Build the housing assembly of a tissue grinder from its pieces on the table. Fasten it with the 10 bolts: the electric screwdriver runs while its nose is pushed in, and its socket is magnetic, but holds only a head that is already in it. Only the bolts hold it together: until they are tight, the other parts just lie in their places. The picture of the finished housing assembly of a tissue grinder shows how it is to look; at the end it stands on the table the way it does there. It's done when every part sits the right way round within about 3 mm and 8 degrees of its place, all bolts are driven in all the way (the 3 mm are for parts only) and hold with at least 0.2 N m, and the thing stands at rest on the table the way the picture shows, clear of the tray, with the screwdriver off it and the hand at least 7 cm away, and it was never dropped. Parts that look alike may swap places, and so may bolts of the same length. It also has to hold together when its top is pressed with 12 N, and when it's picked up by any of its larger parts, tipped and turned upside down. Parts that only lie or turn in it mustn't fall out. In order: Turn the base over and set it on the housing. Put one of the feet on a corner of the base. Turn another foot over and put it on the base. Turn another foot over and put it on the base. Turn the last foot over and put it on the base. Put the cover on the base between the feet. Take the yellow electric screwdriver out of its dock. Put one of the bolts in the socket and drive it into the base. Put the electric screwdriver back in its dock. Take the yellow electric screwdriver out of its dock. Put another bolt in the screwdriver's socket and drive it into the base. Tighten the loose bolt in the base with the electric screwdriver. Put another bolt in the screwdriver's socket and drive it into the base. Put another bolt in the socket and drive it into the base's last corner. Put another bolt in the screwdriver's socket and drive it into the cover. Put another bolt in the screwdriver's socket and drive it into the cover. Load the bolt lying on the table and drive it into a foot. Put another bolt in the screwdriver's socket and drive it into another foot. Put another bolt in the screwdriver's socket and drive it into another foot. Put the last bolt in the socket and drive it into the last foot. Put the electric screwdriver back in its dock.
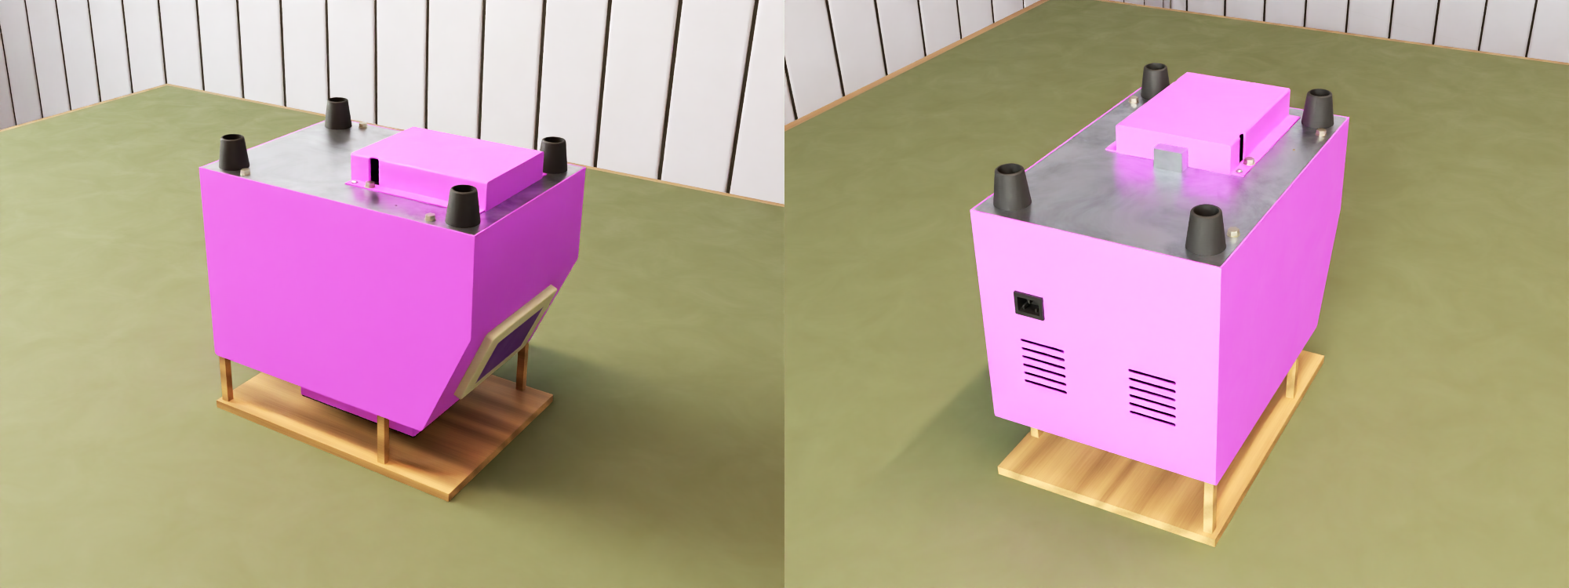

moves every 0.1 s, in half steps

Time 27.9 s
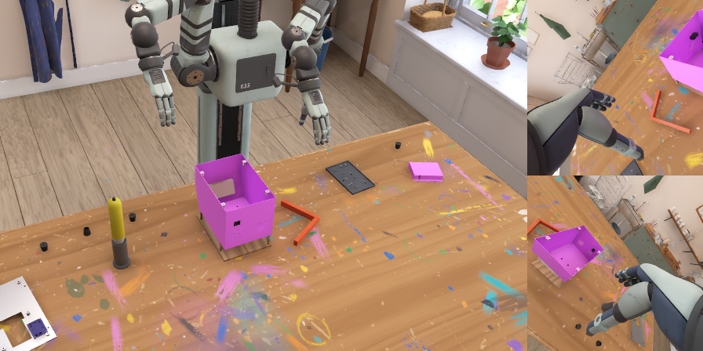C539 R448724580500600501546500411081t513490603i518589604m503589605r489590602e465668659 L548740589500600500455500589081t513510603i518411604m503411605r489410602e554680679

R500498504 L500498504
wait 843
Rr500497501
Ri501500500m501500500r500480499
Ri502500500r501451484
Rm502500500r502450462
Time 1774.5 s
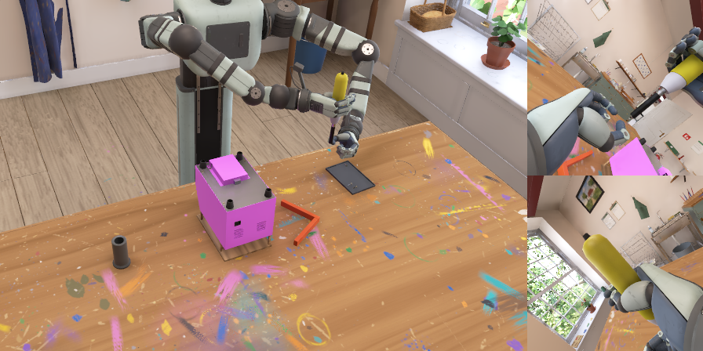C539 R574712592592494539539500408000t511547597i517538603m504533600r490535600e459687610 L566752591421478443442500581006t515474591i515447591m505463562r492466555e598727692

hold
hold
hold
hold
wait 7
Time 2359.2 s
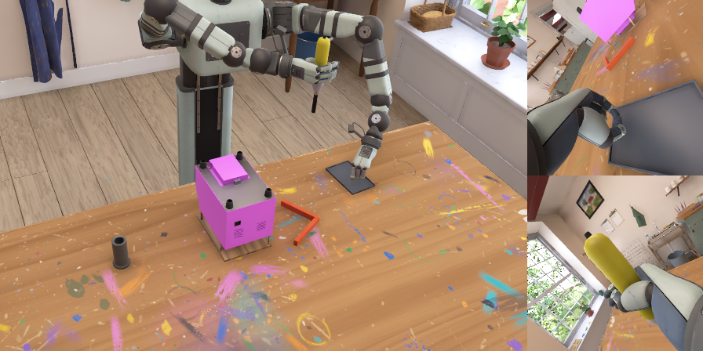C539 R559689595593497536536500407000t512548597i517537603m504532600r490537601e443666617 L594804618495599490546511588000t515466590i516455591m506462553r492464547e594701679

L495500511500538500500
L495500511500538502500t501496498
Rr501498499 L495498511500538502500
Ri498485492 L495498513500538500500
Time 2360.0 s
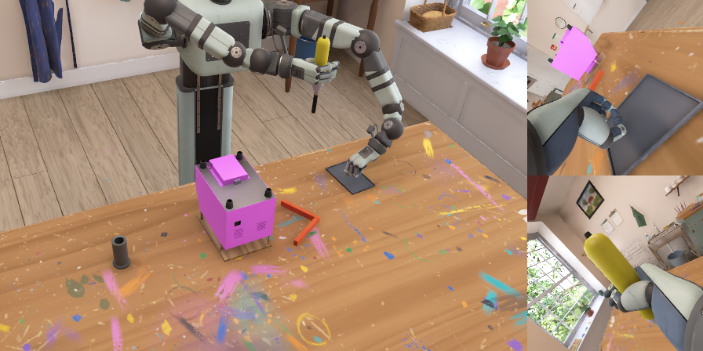C539 R559689595593497535535500407000t512548597i518538603m504532600r490537600e443666617 L592805623490599495587511548000t515466590i516455591m506462553r492464547e592711675

L495500513500538500500
Rr500499499 L495500513500538500500
L493500511500538500500
L493498511500538500500
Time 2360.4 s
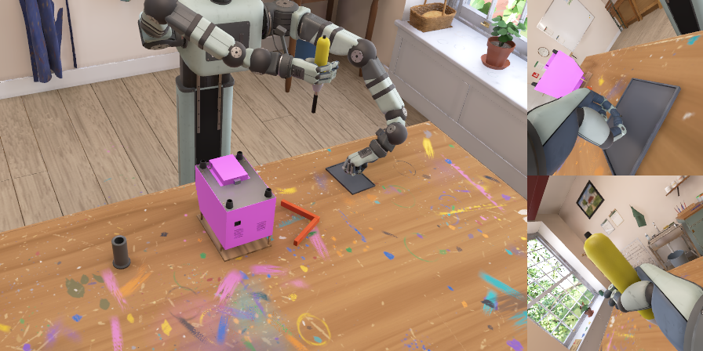C539 R559689595593497535535500407000t512548597i517537603m504532600r490537600e443666617 L592805625489599498597511521000t515466590i516455591m506462553r492464547e590719673

L493498511500536500500
Rr500500501 L493498511500530500500
L495500507500520498500
Rr500499500 L494498505500510498500
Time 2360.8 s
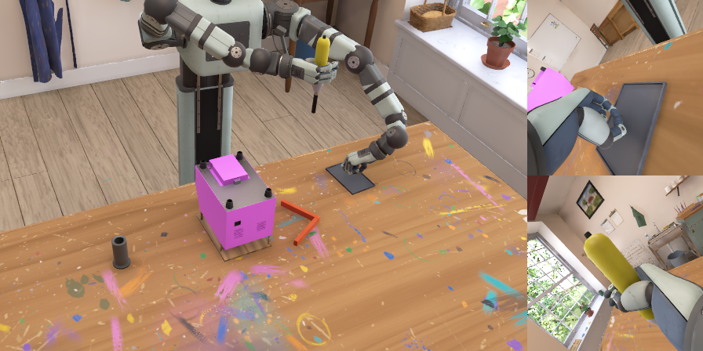C539 R559689595593497535535500407000t512548597i517537603m504532600r490538601e443666617 L592806626489599500599511502000t515466590i516455591m506462553r492464547e589723672

Rr501497498 L494498505500504500500
L496496502
hold
Rr500499500
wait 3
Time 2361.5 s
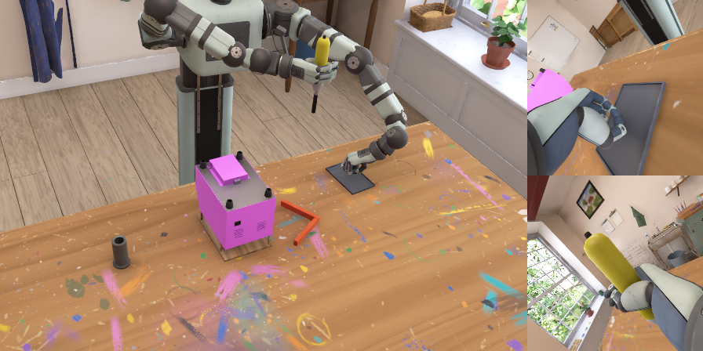C539 R559689595593497536536500407000t512548597i517537603m504532600r490537601e443666617 L591806626489599500599511501000t515466590i516455591m506462553r492464547e588724671

L496498502
L496504502500502500500
L496510502500504500500
L496514502500506498500
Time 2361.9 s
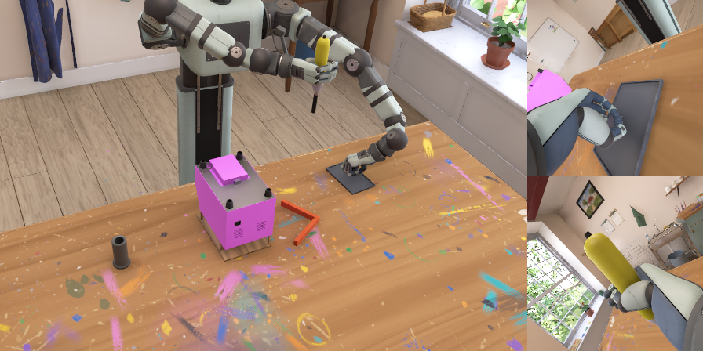C539 R559689595593497535536500407000t512548597i517537603m504532600r490537601e443666617 L592807626489599500599511499000t515466590i516455591m506462553r492464547e588726671

L496516502500506498500
L494512503
Lt501497499i501504498
L496500502t500499499i500501499
